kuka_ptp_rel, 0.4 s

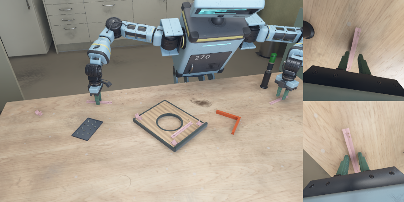R joints 99 119 -98 96 -81 62 -100, 187 -702 12, 1 0 -100, 96 -27 1, 28. L joints 112 80 -94 130 -100 81 -21, 375 360 33, 0 0 -100, 95 32 0, 28. Torso joints 342. Base. Camera 1377 -587 876, -79 13 -60, 18 98 -1

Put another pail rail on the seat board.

R: PTP_REL {A1 -0.14, A2 0.24, A3 0.41, A4 0.42, A5 -0.07, A6 0.25, A7 0.25}
R: GRIP(28.1)
L: PTP_REL {A1 -0.02, A2 0.03, A3 -0.01, A4 -0.04, A5 0.00, A6 -0.04, A7 -0.07}
